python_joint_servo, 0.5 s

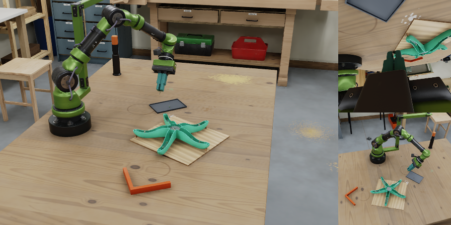R joints -43 40 8 85 -64 109 -63, 324 227 118, -2 -64 -77, 100 -4 1, 6. Camera 789 -1380 809, -23 87 -44, 97 25 -1
arm.servo_j([-0.748, 0.696, 0.137, 1.477, -1.109, 1.908, -1.105])
arm.gripper.move(0.006)

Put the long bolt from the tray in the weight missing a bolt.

arm.servo_j([-0.542, 0.569, 0.174, 1.601, -0.837, 1.657, -0.922])
arm.gripper.move(0.000)
